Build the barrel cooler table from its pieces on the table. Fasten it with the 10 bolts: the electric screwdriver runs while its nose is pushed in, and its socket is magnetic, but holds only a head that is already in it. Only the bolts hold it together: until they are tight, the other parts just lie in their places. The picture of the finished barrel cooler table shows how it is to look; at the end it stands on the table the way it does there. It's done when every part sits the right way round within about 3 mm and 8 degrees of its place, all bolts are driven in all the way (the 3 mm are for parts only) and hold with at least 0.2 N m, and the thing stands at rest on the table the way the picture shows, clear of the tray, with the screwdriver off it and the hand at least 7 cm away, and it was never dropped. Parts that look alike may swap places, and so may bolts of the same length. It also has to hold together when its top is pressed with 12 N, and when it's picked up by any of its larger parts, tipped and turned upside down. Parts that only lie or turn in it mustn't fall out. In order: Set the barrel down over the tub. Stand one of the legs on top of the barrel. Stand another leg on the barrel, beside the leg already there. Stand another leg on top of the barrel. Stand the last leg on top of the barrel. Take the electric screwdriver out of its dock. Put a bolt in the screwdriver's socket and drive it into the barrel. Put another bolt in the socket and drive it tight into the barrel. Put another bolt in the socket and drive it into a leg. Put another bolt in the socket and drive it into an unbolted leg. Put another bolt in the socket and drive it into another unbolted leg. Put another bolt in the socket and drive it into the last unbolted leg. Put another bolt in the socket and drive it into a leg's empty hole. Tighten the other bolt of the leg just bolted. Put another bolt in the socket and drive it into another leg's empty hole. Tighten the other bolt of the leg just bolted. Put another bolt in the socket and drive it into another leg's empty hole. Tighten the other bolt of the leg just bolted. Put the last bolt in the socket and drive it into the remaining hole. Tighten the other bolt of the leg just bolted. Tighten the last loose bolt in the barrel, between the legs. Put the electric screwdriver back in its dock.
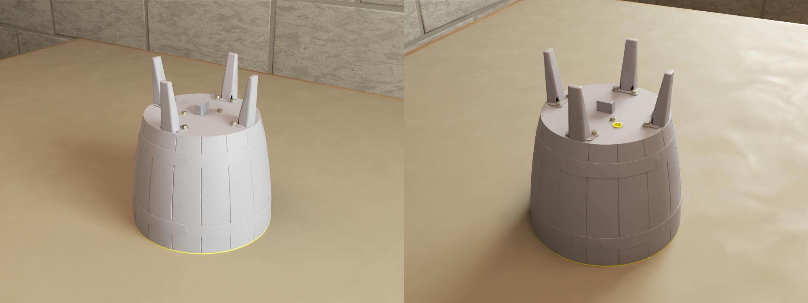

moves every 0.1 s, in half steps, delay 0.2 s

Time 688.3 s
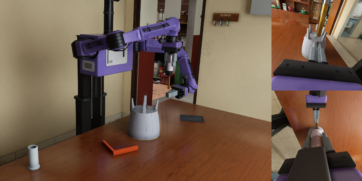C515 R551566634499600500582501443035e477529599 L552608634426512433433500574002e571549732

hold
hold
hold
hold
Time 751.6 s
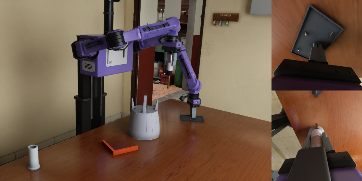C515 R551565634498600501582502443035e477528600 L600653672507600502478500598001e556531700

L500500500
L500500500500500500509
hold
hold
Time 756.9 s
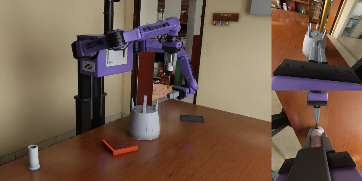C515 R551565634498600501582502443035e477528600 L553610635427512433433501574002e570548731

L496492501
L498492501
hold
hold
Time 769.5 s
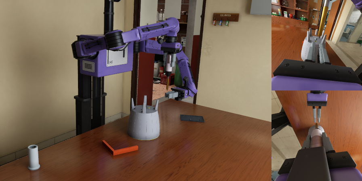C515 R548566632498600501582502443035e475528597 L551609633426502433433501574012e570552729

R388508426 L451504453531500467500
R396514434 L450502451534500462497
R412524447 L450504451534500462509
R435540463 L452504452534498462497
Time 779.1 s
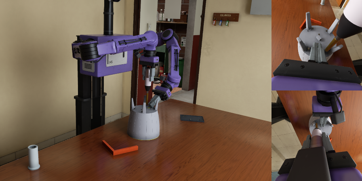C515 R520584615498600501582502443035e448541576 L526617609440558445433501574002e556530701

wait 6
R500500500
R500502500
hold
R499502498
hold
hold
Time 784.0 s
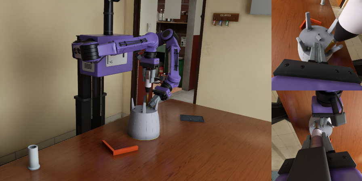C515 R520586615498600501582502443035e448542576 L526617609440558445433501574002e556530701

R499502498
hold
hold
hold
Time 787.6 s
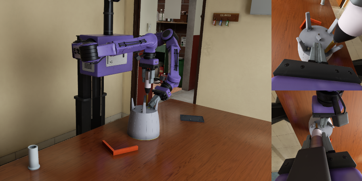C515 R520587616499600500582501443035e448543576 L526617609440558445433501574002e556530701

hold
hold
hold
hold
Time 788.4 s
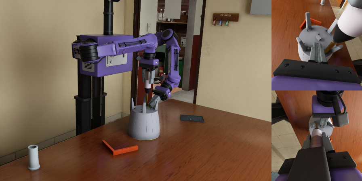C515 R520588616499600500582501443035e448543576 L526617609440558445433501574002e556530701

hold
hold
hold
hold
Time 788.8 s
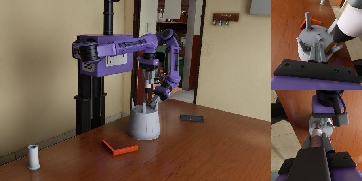C515 R520588616499600500582501443035e448543576 L526617609440558445433501574002e556530701

hold
hold
hold
hold
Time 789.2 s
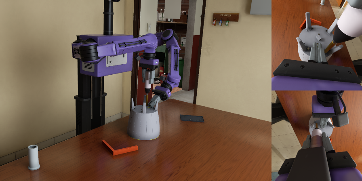C515 R520588616499600500583501444035e448543576 L526617609440558445433501574002e556530701

hold
hold
hold
hold
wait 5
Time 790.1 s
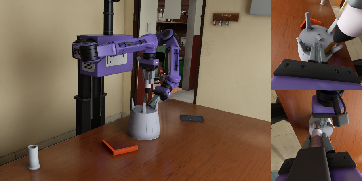C515 R520588616499600500582501443035e448543576 L526617609440558445433501574002e556530701

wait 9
R502502499
R502498499
R502496499
R502494499
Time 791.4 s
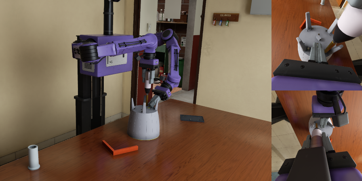C515 R520587616499600500582501443035e448543576 L526617609440558445433501574002e556530701

R499492498
R499490498
R499484498
R495480497
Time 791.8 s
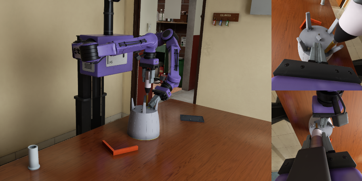C515 R520587616499600501582501443035e448543576 L526617609440558445433501574002e556530701

R484482494
R471488493
R464492497
R466496505
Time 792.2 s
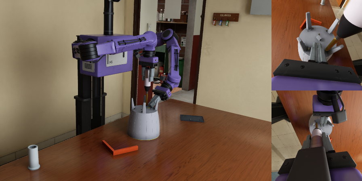C515 R519585615499600500582501443035e447541576 L526617609440558445433501574002e556530701

hold
hold
hold
hold
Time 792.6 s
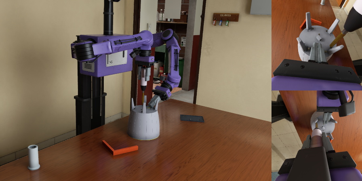C515 R514584615499600500582501443035e443541574 L526617609440558445433501574002e556530701

hold
hold
hold
hold
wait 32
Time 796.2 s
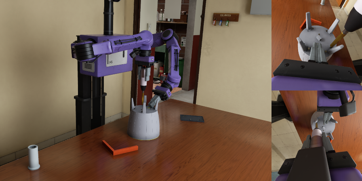C515 R514584615499600500582501443035e443541574 L526617609440558445433501574002e556530701

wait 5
R502500501
R502504501
hold
R502504501
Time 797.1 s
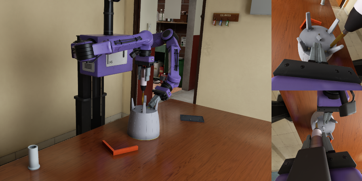C515 R514584615499600500582501443035e443541574 L526617609440558445433501574002e556530701

R502502501
R502502501
hold
R501502502
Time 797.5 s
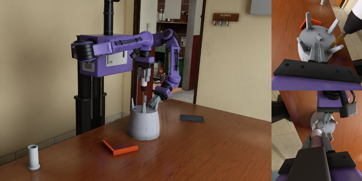C515 R515585616499600500582501443035e443542574 L526617609440558445433501574002e556530701

hold
R500500500
hold
hold
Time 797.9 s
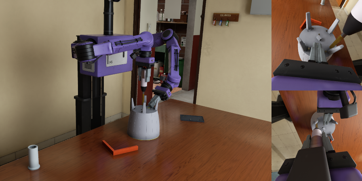C515 R515586616499600500582501443035e443542574 L526617609440558445433501574002e556530701

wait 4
R500500500
R500502500
R500504500
hold
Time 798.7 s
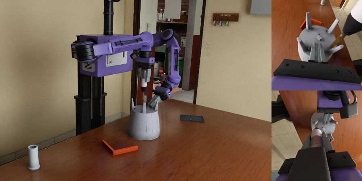C515 R515586616499600500582501443035e443542574 L526617609440558445433501574002e556530701

R500504500
hold
hold
R500504500
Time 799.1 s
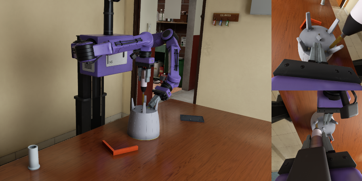C515 R515586616499600500582501443035e443542574 L526617609440558445433501574002e556530701

hold
hold
hold
hold
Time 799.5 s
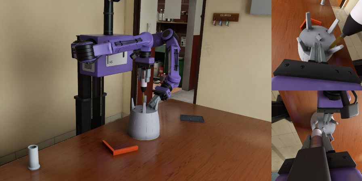C515 R514586616499600500582501443035e443542574 L526617609440558445433501574002e556530701

hold
hold
hold
hold
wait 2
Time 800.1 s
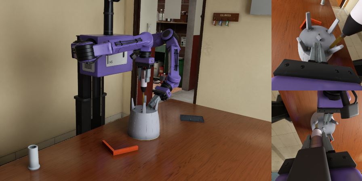C515 R514586616499600500582501443035e443542574 L526617609440558445433501574002e556530701

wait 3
R500504500
R500506500
R500508500
R500510500
R500510500
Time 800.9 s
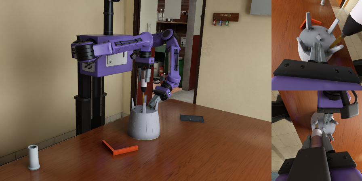C515 R514586616499600500582501443035e443542574 L526617609440558445433501574002e556530701

R500512500
hold
hold
R502508499502500499490
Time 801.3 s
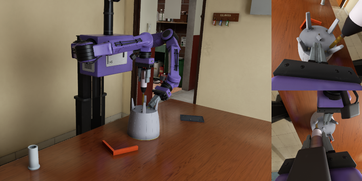C515 R514587616499600499582500443035e443543574 L526617609440558445433501574002e556530701

R502508499502500499490
R502508499502500499490
R502508499502500499490
hold
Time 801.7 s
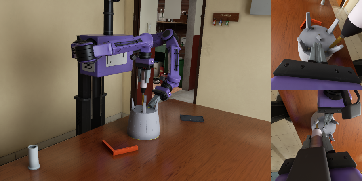C515 R514587616499600500582501443035e443543574 L526617609440558445433501574002e556530701

hold
hold
hold
hold
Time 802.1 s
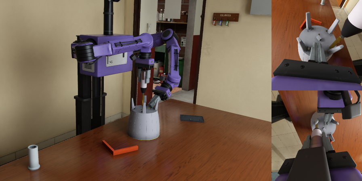C515 R514587616499600500582501443035e443543574 L526617609440558445433501574002e556530701

R502508499
hold
hold
R502508499
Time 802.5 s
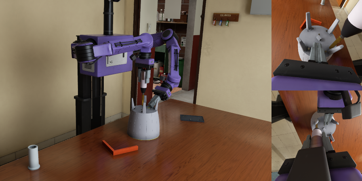C515 R514587616499600500582501443035e443543574 L526617609440558445433501574002e556530701

hold
hold
R502508499
hold
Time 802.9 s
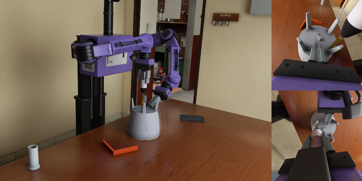C515 R514588616499600500582501443035e443543574 L526617609440558445433501574002e556530701

R500508500
hold
hold
hold
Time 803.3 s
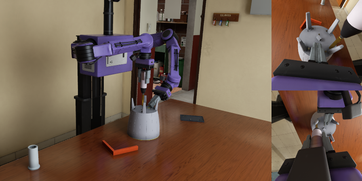C515 R514588616499600500582501443035e443543574 L526617609440558445433501574002e556530701

hold
hold
hold
hold
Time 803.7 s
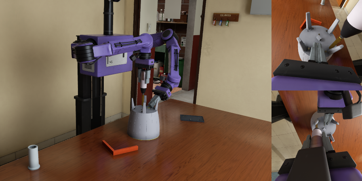C515 R514588616499600500582501443035e443543574 L526617609440558445433501574002e556530701

hold
hold
hold
hold
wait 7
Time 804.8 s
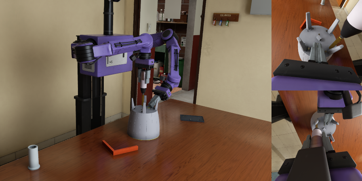C515 R514588616499600500582501443035e443543574 L526617609440558445433501574002e556530701

hold
R502504499
R501498502
R501496502
R501496502
R502498499
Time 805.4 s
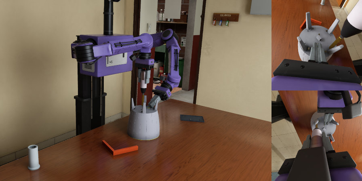C515 R514588616499600500582501443035e443543574 L526617609440558445433501574002e556530701

hold
R502500499
R502504501
R502506501
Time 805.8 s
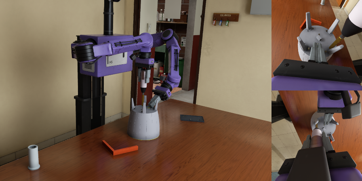C515 R514587616499600500582501443035e443543574 L526617609440558445433501574002e556530701

R502508499
R502508499
R502498499500500500500 L502500499500500500500
hold
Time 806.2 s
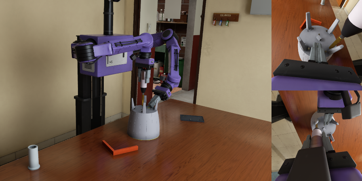C515 R514587616499600500582501443035e443543574 L526617609440558445433501574002e556530701

hold
hold
hold
R500500500
